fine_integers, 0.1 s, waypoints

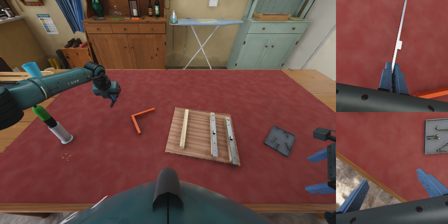R 262 -451 106, 12 2 -99, 79 -60 8, 100. L 659 295 76, 31 1 -95, 9 -100 2, 4. Base. Head 0 45. Camera 111 0 525, 71 0 -71, 0 -100 0
26242,-45052,10564,27783,13849,1782,10038,65899,29456,7578,30912,1415,4988,368,0,0,0,4,7836

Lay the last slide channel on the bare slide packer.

32651,-38841,12383,26295,15677,3288,4238,59051,25278,11341,28888,-3953,1233,6,3,83,0,29,7836
